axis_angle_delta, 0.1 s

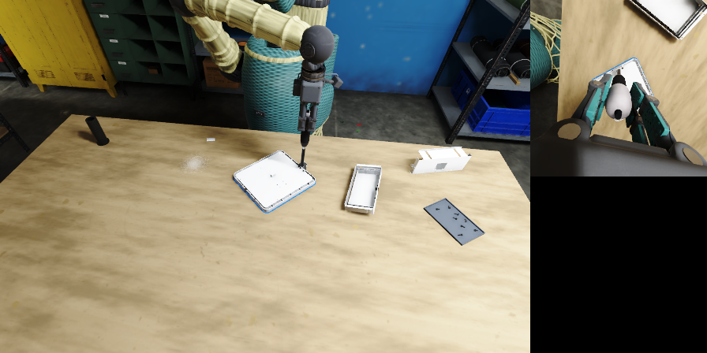R 461 352 224, -1 -1 -100, 91 42 -1, 33. Base. Camera 1134 634 750, -57 -37 -73, -54 84 -1

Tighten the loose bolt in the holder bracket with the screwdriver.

position: -0.1 -0.4 -0.5; rotation: -0.87 0.48 0.14 0.1; gripper: 0.0
base: 0.0 0.0 0.0
